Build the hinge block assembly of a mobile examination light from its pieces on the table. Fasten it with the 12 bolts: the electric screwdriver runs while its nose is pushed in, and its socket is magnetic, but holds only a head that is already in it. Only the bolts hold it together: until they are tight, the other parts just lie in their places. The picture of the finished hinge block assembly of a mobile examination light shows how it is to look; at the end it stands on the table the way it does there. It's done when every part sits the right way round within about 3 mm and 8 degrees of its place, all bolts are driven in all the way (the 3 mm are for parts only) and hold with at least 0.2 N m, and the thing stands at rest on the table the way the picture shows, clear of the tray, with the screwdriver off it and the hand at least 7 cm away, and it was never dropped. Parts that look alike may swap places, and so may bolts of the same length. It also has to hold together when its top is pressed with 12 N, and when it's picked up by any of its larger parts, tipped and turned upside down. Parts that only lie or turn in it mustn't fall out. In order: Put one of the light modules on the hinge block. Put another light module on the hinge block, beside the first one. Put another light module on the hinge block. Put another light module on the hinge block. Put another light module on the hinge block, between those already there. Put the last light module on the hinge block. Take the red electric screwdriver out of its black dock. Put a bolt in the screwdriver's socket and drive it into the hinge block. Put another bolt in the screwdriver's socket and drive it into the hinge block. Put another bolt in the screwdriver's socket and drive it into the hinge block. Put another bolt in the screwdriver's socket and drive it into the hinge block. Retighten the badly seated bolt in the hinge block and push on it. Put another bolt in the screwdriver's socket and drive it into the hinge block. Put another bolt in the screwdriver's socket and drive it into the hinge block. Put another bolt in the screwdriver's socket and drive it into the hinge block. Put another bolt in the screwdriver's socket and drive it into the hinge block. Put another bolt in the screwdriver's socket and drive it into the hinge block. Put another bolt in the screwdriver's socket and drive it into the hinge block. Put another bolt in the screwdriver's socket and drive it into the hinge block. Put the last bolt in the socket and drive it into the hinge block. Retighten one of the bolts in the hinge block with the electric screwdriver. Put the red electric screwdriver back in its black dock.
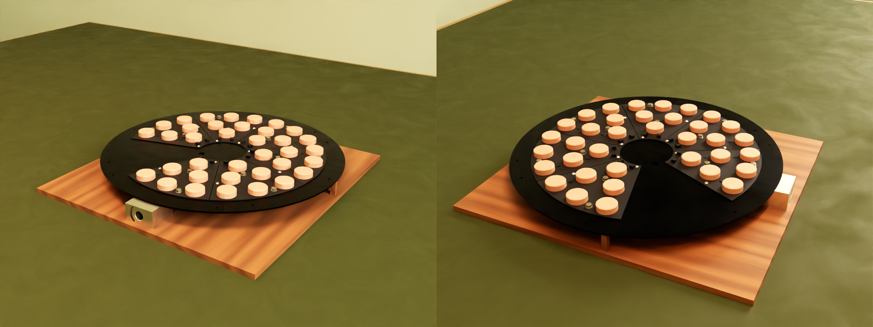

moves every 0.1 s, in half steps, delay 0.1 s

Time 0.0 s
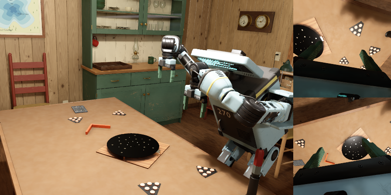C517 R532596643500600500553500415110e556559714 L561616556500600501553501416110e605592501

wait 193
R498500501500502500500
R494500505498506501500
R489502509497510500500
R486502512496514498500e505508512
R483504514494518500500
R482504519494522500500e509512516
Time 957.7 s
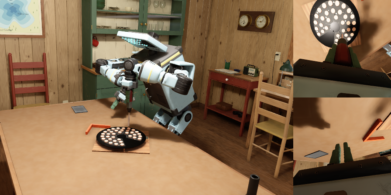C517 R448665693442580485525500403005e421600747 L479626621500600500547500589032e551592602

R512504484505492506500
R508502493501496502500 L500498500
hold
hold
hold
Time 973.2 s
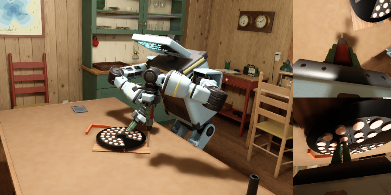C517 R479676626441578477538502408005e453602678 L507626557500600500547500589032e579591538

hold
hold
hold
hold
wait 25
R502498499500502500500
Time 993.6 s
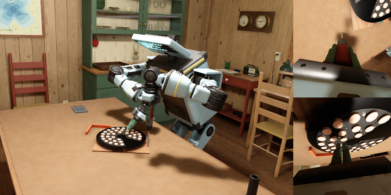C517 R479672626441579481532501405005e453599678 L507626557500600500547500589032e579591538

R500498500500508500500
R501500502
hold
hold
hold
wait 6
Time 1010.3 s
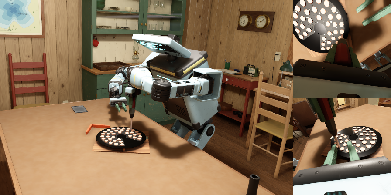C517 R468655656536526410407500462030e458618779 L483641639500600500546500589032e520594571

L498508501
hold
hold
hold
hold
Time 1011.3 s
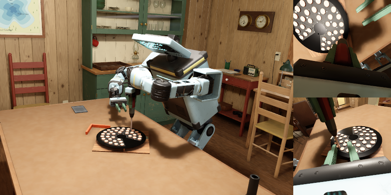C517 R468655656536526410407500462030e458618779 L483641639500600500546500589032e520594571

hold
hold
hold
hold
hold
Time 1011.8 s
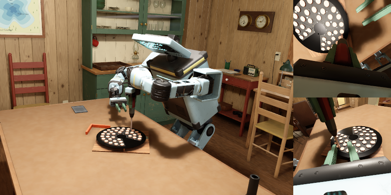C517 R468655656536526410407500462030e458618779 L483641639500600500546500589032e520594571

hold
hold
hold
hold
hold
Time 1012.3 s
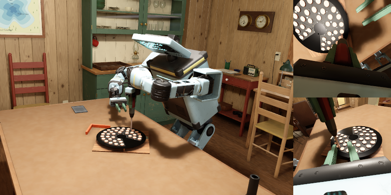C517 R468655656536526410407500462030e458618779 L483641639500600500546500589032e520594571

hold
hold
hold
hold
hold
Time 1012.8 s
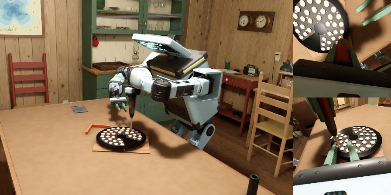C517 R468655656536526410407500462030e458618779 L483641639500600500546500589032e520594571

hold
hold
hold
hold
hold
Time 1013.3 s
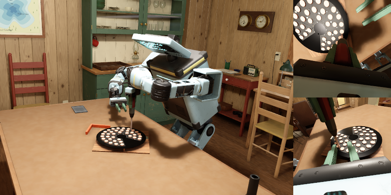C517 R468655656536526410407500462030e458618779 L483641639500600500546500589032e520594571

hold
hold
hold
L500506500500496500500
L500504500500490500500
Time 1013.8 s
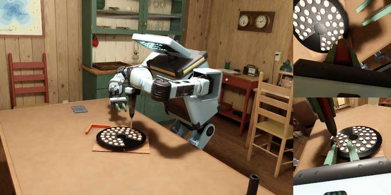C517 R468655656536526410407500462030e458618779 L483641639500600500545500589032e520594571

L500500500500482500500
L500496500500476500500
L501496502500464500500
L501496502500452500500
L500494500500448500500
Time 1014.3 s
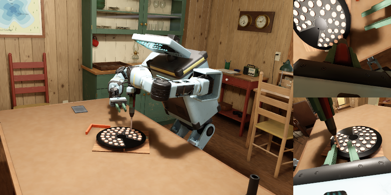C517 R468655656536526410407500462030e458618779 L483640639500600499517501598032e520593572

L500492500500446500500
L500490500500452500500
L500490500500464500500
L501492502500478500500
hold
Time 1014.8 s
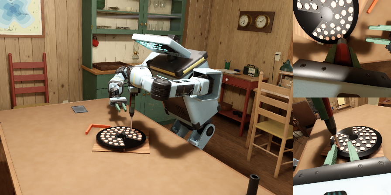C517 R468655656536526410407500462030e458618779 L483639639500600499479501598032e520592572

hold
hold
hold
hold
hold
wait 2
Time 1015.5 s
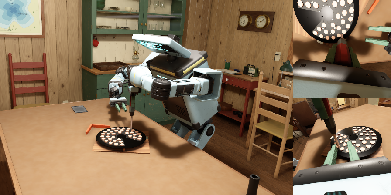C517 R468655656536526410407500462030e458618779 L483639639500600499479501598032e520592572

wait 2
L500496500
L500492500
L499486498501504502500
L499482496500510500500
L497484487500522500500
L494490478500536500500
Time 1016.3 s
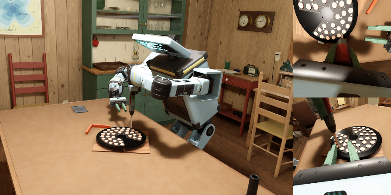C517 R468655656536526410407500462030e458618779 L483636638500600499485501599032e520591571

L492494470500548500500
L491498465500556500500
L490500467500556500500
L492500470500550500500
L494504478500538500500
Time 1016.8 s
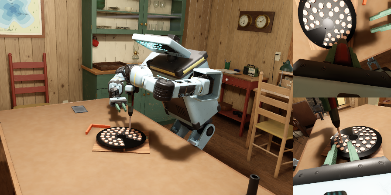C517 R468655656536526410407500462030e458618779 L481636630500600500532500595032e524592566

L497508487500524500500
L498508494
L500504497
L500502500500500500500
hold
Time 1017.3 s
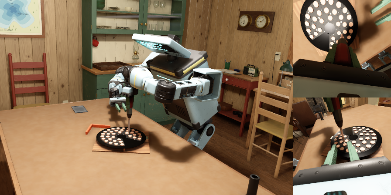C517 R468655656536526410407500462030e458618779 L480638627500600500546500589032e525594565

hold
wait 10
L502500499500502500500
L502502499
L500504500
L501502502
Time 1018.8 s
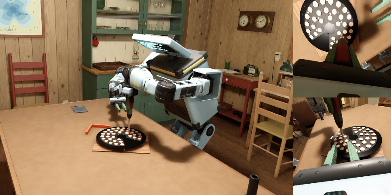C517 R468655656536526410407500462030e458618779 L480639627500600500547500588032e525594565

L501502502
L500502500
L500504500
L500498500
hold
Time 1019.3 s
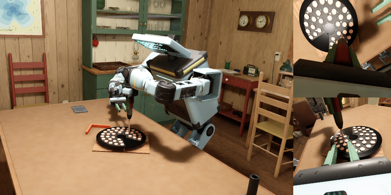C517 R468655656536526410407500462030e458618779 L480639627500600500547500588032e525594565

hold
hold
hold
hold
hold
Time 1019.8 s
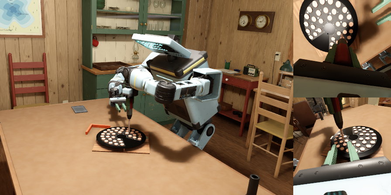C517 R468655656536526410407500462030e458618779 L480639627500600500547500588032e525594565

hold
hold
hold
hold
hold
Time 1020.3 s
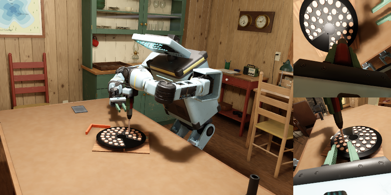C517 R468655656536526410407500462030e458618779 L480639627500600500547500588032e525594565

hold
hold
hold
hold
hold
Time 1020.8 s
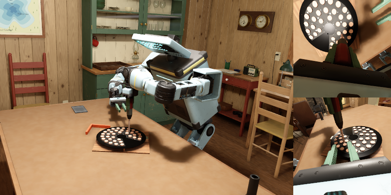C517 R468655656536526410407500462030e458618779 L480639627500600500547500588032e525594565

hold
hold
hold
hold
hold
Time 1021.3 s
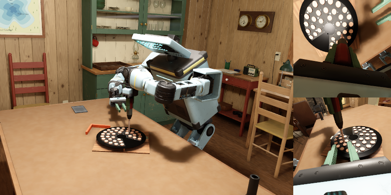C517 R468655656536526410407500462030e458618779 L480639627500600500547500588032e525594565

hold
hold
hold
hold
hold
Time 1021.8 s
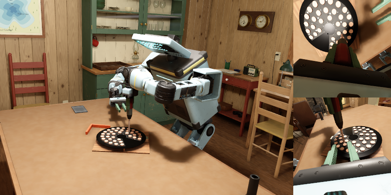C517 R468655656536526410407500462030e458618779 L480639627500600500547500588032e525594565

hold
hold
hold
hold
hold
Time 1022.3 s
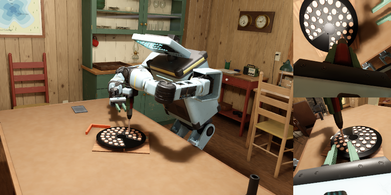C517 R468655656536526410407500462030e458618779 L480639627500600500547500588032e525594565

hold
L500500500
L500500500500510500500
L500502500500522500500
L502502499500536500500
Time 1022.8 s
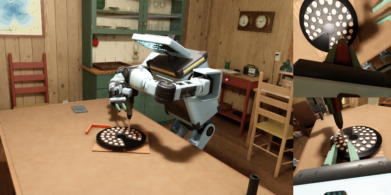C517 R468655656536526410407500462030e458618779 L480639627500600500552500586032e525594565

L502502499500546500500
L500504500500550500500
L500504500500552500500
L500504500500552500500
L500502500500552500500
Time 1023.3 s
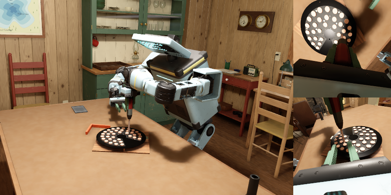C517 R468655656536526410407500462030e458618779 L480640627500600500584500554032e525595565

L500502500500550500500
L500500500500550500500
L500500500500550500500
L500500500500550500500
L500502500500544500500
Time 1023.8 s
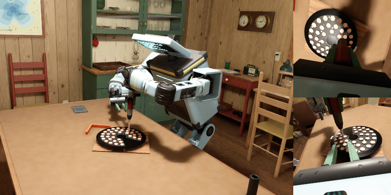C517 R468655656536526410407500462030e458618779 L480640627500600501600500509032e525596565

L500502500500536500500
L500502500500522500500
hold
hold
hold
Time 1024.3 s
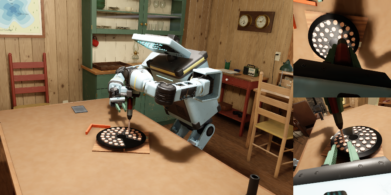C517 R468655656536526410407500462030e458618779 L480640627500600501599500486032e525596565

hold
hold
hold
hold
hold
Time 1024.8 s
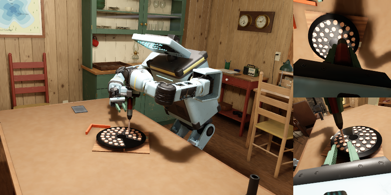C517 R468655656536526410407500462030e458618779 L480640627500600501599500486032e525596565

hold
hold
hold
hold
hold
